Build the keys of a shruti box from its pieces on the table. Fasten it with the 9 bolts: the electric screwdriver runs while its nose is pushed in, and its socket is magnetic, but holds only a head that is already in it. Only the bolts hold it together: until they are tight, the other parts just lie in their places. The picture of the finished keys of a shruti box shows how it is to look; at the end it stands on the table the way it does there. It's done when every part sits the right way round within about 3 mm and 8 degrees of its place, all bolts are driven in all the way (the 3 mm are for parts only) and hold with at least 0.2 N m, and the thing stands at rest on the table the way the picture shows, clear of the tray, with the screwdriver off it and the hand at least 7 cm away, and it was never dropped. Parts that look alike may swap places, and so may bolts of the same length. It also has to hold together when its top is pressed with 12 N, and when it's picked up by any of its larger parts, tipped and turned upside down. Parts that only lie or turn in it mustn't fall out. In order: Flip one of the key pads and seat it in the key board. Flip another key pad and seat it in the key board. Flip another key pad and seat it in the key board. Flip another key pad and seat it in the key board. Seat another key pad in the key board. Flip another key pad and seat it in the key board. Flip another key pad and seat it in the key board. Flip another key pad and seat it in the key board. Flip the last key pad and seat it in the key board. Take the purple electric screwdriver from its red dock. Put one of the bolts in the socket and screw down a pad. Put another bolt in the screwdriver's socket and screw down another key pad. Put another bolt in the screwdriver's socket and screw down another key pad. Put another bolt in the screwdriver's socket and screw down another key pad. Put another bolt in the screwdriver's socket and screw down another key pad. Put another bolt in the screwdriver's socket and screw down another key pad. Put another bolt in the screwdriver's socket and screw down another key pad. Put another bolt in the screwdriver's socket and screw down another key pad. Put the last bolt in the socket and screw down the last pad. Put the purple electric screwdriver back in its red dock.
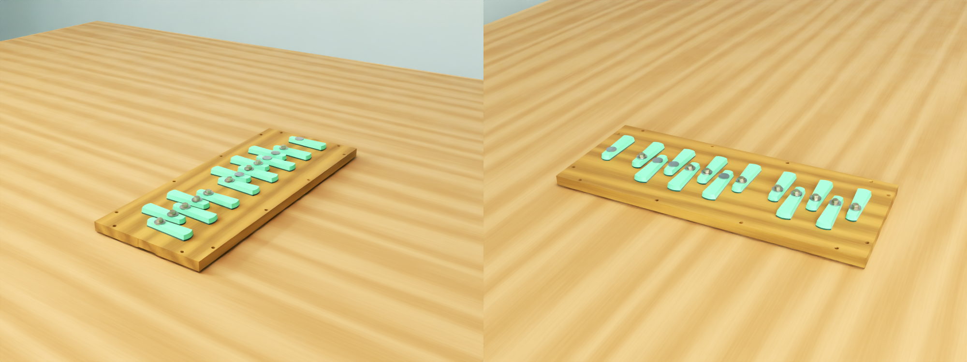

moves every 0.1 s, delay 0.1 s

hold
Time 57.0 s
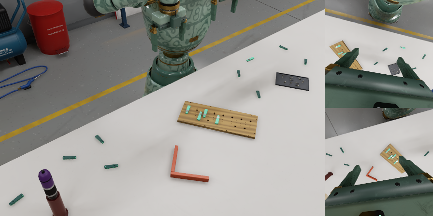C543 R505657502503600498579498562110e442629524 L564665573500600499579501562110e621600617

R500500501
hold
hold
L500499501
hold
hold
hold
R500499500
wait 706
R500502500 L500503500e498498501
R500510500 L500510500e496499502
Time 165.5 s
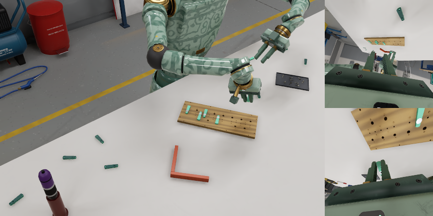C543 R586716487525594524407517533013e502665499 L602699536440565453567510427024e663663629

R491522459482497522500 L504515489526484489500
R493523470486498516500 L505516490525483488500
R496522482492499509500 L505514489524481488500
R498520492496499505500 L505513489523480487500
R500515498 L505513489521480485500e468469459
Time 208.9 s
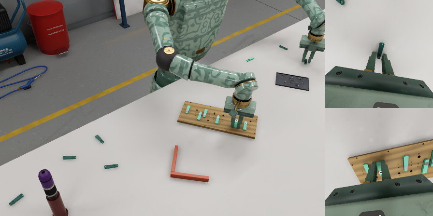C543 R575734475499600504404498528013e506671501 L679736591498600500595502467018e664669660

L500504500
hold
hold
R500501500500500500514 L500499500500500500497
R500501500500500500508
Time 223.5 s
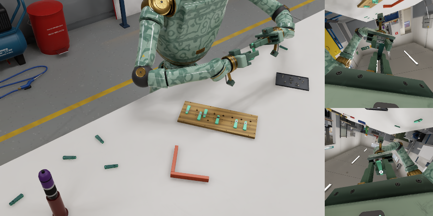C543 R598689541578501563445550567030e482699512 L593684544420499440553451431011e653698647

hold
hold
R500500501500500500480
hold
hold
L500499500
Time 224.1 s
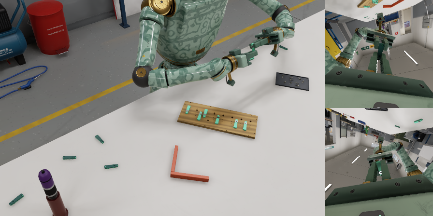C543 R598689541578501562445550567013e482699512 L593684544420499440553451431011e653698647

R500499500500500500496
R499499500500499500504
hold
hold
R500500501
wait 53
L500499500500500500514
L500499500500500500513
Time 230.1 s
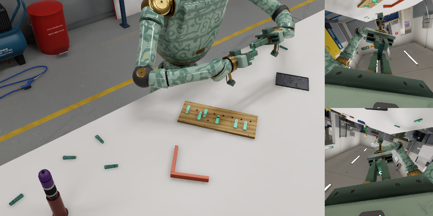C543 R598689541578501563445550567013e482699512 L594684544420499440553451431011e653698647

hold
L499500501
R499499500 L500500502
R497500498499501501500 L502500503
R493501494498500502500 L506500505500500499500
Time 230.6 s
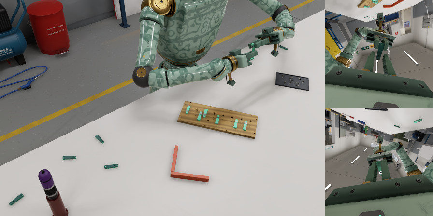C543 R598689541578501563445550567013e482699512 L594684544420499440553451431024e653698648

R487505487495500506500 L511502510500500497500
R481510480491500511500e483473488 L517505517500500494500
R476516473486499516500 L523509525501501488500
R472519468483499520500 L528513531502502482506
R470522464481499523500 L531518536503503476500
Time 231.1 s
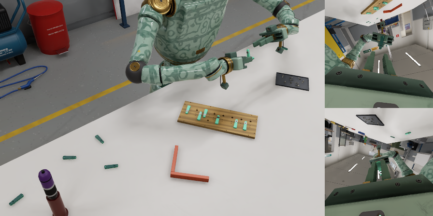C543 R589695531575526561436549559013e474685506 L603687553420510440545445430026e657691659

R468523462480499524500 L533521539503504472500e511463535
R467522461480499524500 L534522541504506470500
R466521460480499524500 L535522541504507470500
R466521460480498524500 L536522541505509471500
R465521461480498525500e506479494 L537522542506510471500
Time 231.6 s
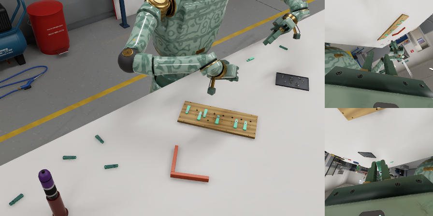C543 R572707511553572544417536542013e471671503 L620698574432552449508436424030e660674676

R465521460480498525500 L537521543507511472500
R464521460481498525500 L537521544507512472500
R465521462482498524500 L537519543508513473500
R469520466483498522500 L538518542509514474500
R476519473486498517500 L539517542510515475500
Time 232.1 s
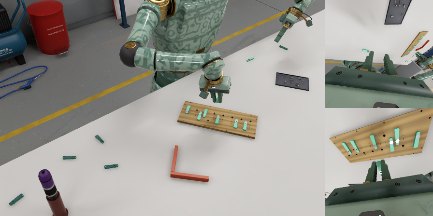C543 R554718490515598516405509531013e475665500 L640709596458585470463453420030e657663687

R484520481490499512500 L539517543512515475500
R492520490495499507500 L538518542513515476500
R497518497 L534519539512514479500
R499513501499500501500 L528520532510512484500
R500507501 L521520525508509488500
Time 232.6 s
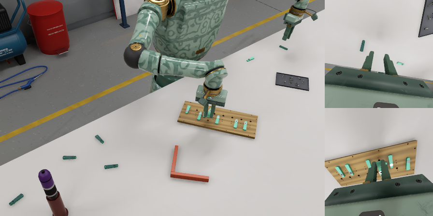C543 R548729483499600505404498529013e477668500 L659719617491599495431490429030e654657693

R500503501 L512520515505505492500
L505519507
L501513503
L500508502
L500503501
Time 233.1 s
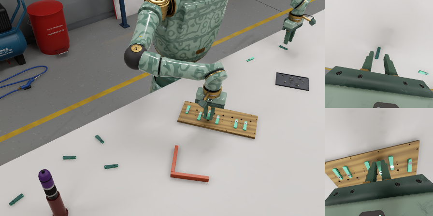C543 R548730483499600504404498529013e477669500 L664728623499600502426501433030e654657693

L500501500
hold
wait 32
R500500500500500500507 L500500500500500500497
R500501500 L500502500
R500503500 L499505500500500500497
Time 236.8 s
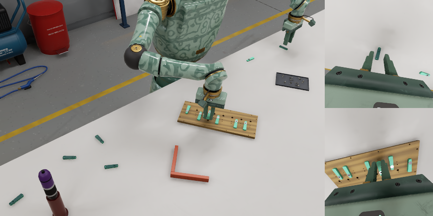C543 R548730483499600504404498529013e477669500 L664728623500600501426501433027e654657693

R500505500500499499500 L500510500
R500507500 L500513501500501500497
R500506500 L500514501
R500505500 L500512501500500499497
R500504500 L500509501
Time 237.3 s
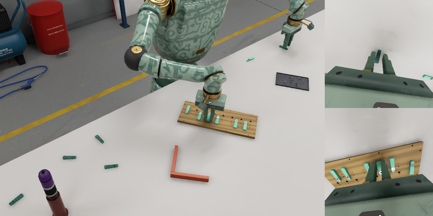C543 R548733483500600504404499528013e477670501 L664735623499600502425501433019e654660692

R500503500 L500506501
L500504500
L500502500
hold
L500500500500500500503
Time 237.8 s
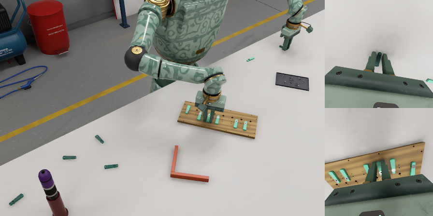C543 R548734483500600504404499528013e477671501 L664737623500600502426501433019e654660692

R500501501500500500515 L500500500500500500497
R500501501500500500508 L500499500500500500497
L500499500500500500497
L500499500500500500497
hold
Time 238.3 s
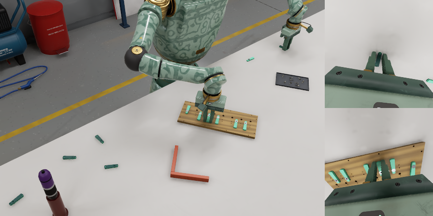C543 R548734483500600504404498528013e477671501 L664737623500600502426501433019e654661692

L500500500500500500497
R500500500
hold
L500499501500500500497
hold
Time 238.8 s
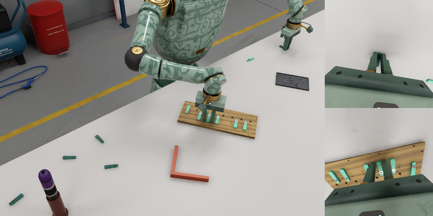C543 R548734483500600504404499528021e477671501 L664737623500600502426501433011e654661692

hold
L499500500
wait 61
R500499500 L500498500500500500496
R500496500 L500496500500500500504
R500491501 L500492500
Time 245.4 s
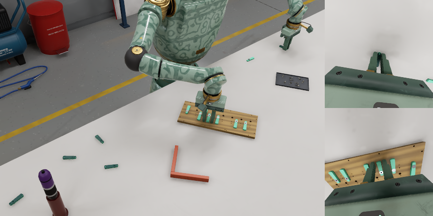C543 R548734483500600504404498528021e477670501 L664737623500600502426501433011e654660692

R500485502500500499500 L499486500
R502479505502500497500 L497481497499499502500
R507474510506500493500 L492478491497497505500
R514472519510501488509 L486478484495494508500
R520471531515501482500 L477479475492490512500
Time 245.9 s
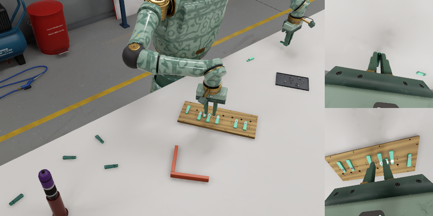C543 R551724486507599510404504528021e476667501 L662728620496600499428496431011e654658692

R525469540519501478500 L471480468490488517500
R528467543521502475500e483501505 L466480463489487520500
R529465543522502474500 L465480461489487521500
R528466544523501473500 L464478462490487522500
R528466544523501473500 L465477463491487523500e505508488
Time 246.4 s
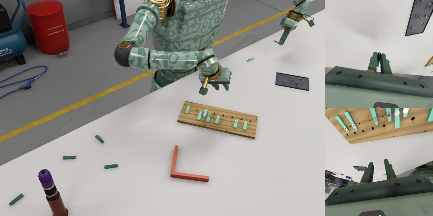C543 R564707507545579541413531537030e468667503 L646718602467592477451463421011e656662688

R528464542523501473500 L466477462492487524500
R527462541523501473500 L466477462492488524500
R526462541524501473500 L466477461493489525500
R524462539523501474500 L466476461493490525500
R524467536520501477500 L467477461494490526500
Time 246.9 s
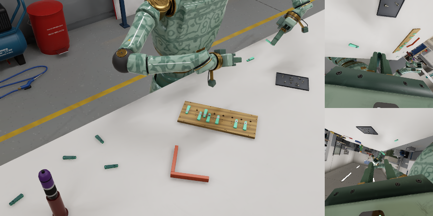C543 R579685531574523564435549558030e466680507 L626704580437563455495438421011e659672678

R522473532516500482500e519543512 L467477461495491527500
R520481526512500487500 L467476461496493527500
R516489519507501492500 L467475462496494527500
R511495512 L467475462496495527500e495528469
R506499506501500499500 L467477463497496526500
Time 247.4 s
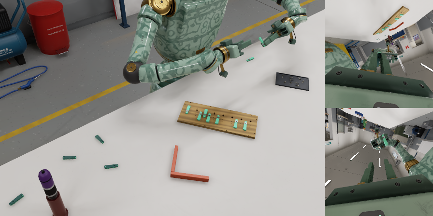C543 R588677543576496565445550567030e473693510 L610693561423529444531439427011e659683666

L469480465497496522500
R500500501 L472485470498497518500
L477490478498498512500
L483495485499499507500
L489498491
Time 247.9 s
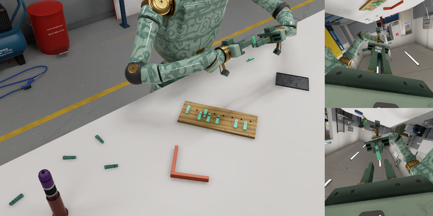C543 R589676543576495565445550567030e475694511 L595684545420500440552450431011e654697649

L494499496
L498499499
hold
hold
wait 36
R502499502
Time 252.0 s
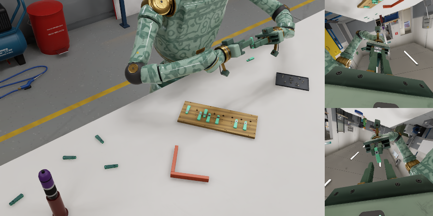C543 R589677543576495565445550567030e475694511 L594684544420500440553450431011e653698647

R505499504
R508499506500501501500
R508500507
R507499507
R506499505
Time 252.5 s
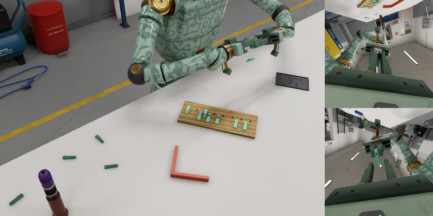C543 R593676546576496564445549568030e479694510 L594684544420500440553450431011e653698647

R504499503
R502500502
hold
hold
R499499501500500500479
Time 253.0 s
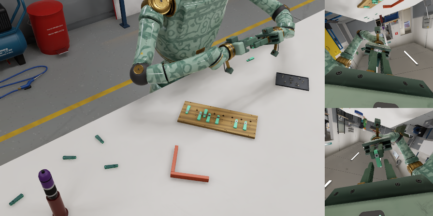C543 R594676547576496564445549568030e480695510 L594684544420500440553450431011e653698647

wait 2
R500500500
hold
R500500500500501500496
R500500500500501500504
hold
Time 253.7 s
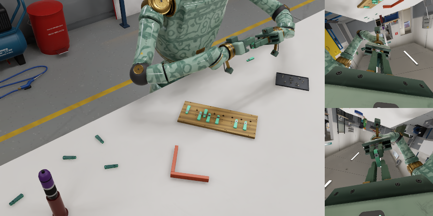C543 R594676547577496564446549568013e480695510 L594684544420500440553451431011e653698647

hold
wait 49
L499499500500500500515
L499499500500500500513
hold
R499499501
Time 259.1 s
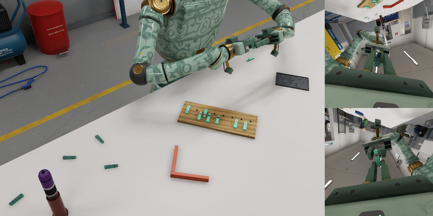C543 R594677547577496564446549568013e480695510 L593684544420500440553451431024e654698647

L501500502
R498500499499500501500 L502500503
R499503497497499503500 L506500506
R502509495493499508500 L511501511501500499500e505493512
R507516494489500513500 L517503517503500498500
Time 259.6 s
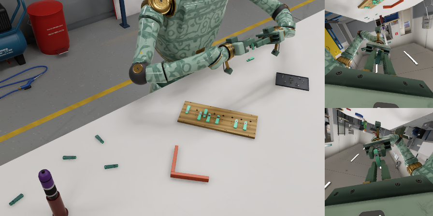C543 R594678546576503565443549565013e480691508 L596684546420501440552451430024e654697650

R513523494484500519500 L522505524507500495500
R518528494480499523500 L525508530511500492506
R521531493478500525500 L528512536514499490500
R521532493477500525500 L530515540516499489500
R521531493477499525500 L530516542517499488500e505460538
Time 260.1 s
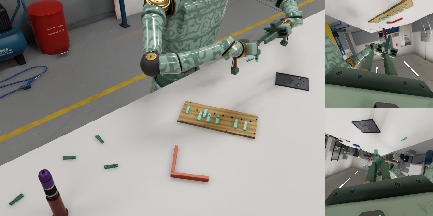C543 R604694543564553555423543548013e496672500 L610689563423524441547459422030e659682668

R521529492478499526500 L530515542517499488500
R520528492478499526500 L531515541517498488500
R519527493477499526500 L530515540517498487500
R518526492478499526500 L529515541517497487500
R517523492479499525500 L530515542517497487500
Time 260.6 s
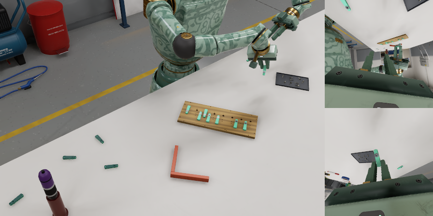C543 R615710538528592527407518533013e528655506 L626698585435557450544474414030e658664685

R516519494482498522500 L532514543516496487500
R513515496485498517500 L532514543516496487500
R508510498490499512500 L531514542516496487500
R504506499495499507500 L531514542516496486500
L532514543516495485500
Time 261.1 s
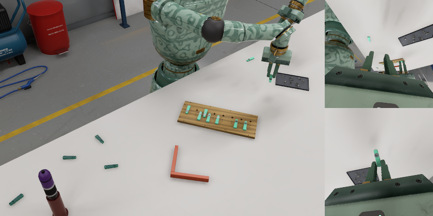C543 R621717535500600504404499529013e549651522 L643705607454582466546489412030e651652697

R500501501500500500500 L532514543515495485500
L533513542515494486500e488486512
R499500501500500500500e501496501 L534513541515494485500
L534513542514494485500
R500498501 L531511542513494485500
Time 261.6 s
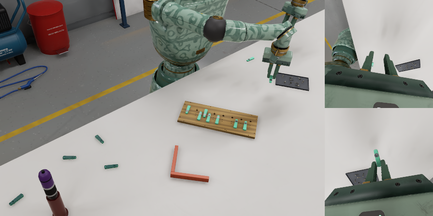C543 R621717535500600503404499529013e549650522 L660712630480597486554499416030e645642703

L527510538512495486500e490490507
L522508529510496489500
L516505520506497492500
L509502512504498495500
hold
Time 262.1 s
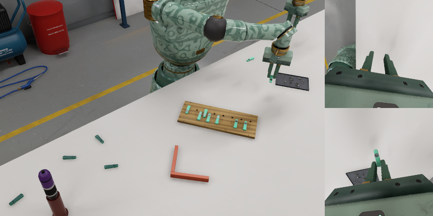C543 R621717535500600504404499529013e549650522 L670716644497600500560501420030e641638706

L501500501
hold
hold
hold
B500497500
B500489500
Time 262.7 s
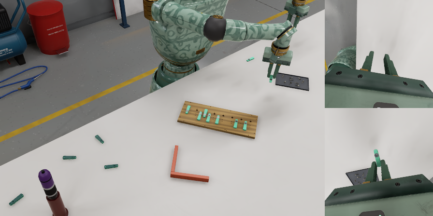C543 R621717535500600504404498529013e549651522 L671716644498600500560502420030e641638705

B500477500
B500464500
B500454500
B500445500
B500439500
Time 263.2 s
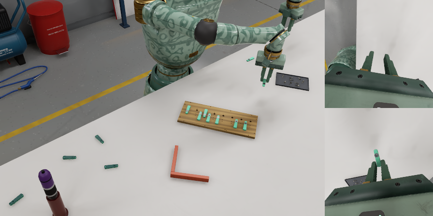C543 R607717525499600504404498529013e533651509 L657716633498600500560502420030e625638693

B500435500
B500434500
B500436500
B500440500
B500447500
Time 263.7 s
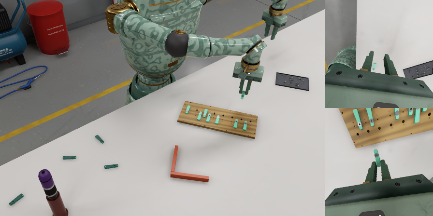C543 R583717506500600504404499529013e512651492 L633716614498600501560502420030e603638676

B500456500
B500467500
B500479500
hold
hold
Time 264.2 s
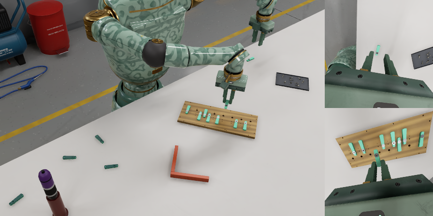C543 R566717492500600504404499529013e495651479 L616716601498600501560502420030e587638663

hold
hold
hold
hold
hold
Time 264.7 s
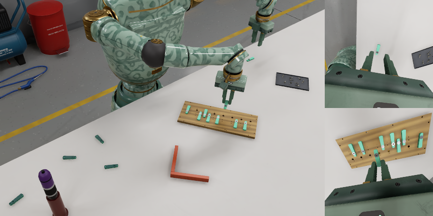C543 R566717493500600504404499529013e495651479 L616716601498600500560502420030e587638663

hold
hold
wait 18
R499502500 L499500500
R499506500 L499502500
R498512500 L499506500
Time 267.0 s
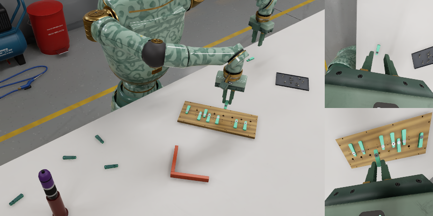C543 R566717493500600504404498529013e495651479 L616716601498600500560502420030e587638663

R498519500 L499510499
R498523500 L499514499
R499522500 L499517500
R499517500 L499519500
R500511500 L499518501
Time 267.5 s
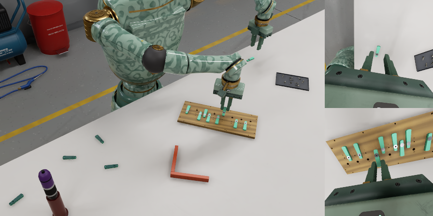C543 R566727493499600504404498529013e495657479 L616722601498600500560502420030e589640662

R500505500 L500514500
L500509500
R499500500 L500504500
L499501500
hold
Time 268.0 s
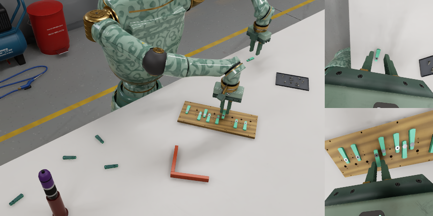C543 R566730492500600504404499529013e495659479 L616729601498600501560502420030e590643661

hold
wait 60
R500500500500500500507 L499501500500501500497
R500501500 L499503500
R499503500500499500500 L499507500500500500497
R498505500 L499511500
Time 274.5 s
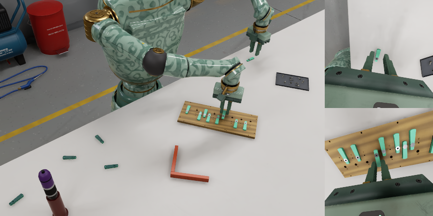C543 R566731492499600504404498529013e495659480 L616730601498600500559502419024e591643660

R498506499499499500500 L499513500500500500497
R499505499499499500500 L499513500
R499503500 L499511500
R499502500 L500507500
R499502500 L500504500
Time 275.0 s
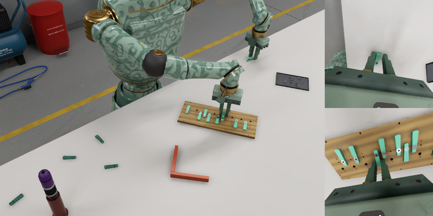C543 R565734492499600503404499527013e495661479 L616737600498600501559502420021e593646659

L499503501
R499501500 L499502501499500500503
hold
R500501500500500500514 L500500500500500500497
R499501500500500500508
